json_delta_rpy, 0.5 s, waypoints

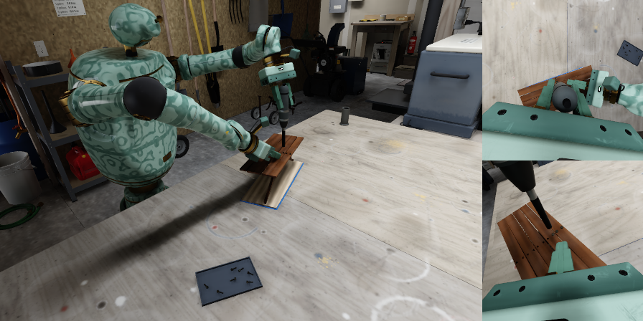R 600 0 138, 52 62 -59, 77 -64 1, 0. L 620 43 308, 32 -26 -91, -64 -77 0, 31. Base. Camera 782 -847 601, -30 82 -48, 95 31 -6

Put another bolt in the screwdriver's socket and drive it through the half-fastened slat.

{"right": {"position": {"x": -3.4, "y": -3.5, "z": 11.3}, "rotation": {"roll": 0.5, "pitch": -0.3, "yaw": 0.2}, "grip": 0.07}, "left": {"position": {"x": 0.2, "y": -1.0, "z": 8.6}, "rotation": {"roll": 0.1, "pitch": 0.7, "yaw": -0.3}, "grip": 0.00}, "base": {"forward": -0.1, "left": 0.0, "turn_left": 0.0}}
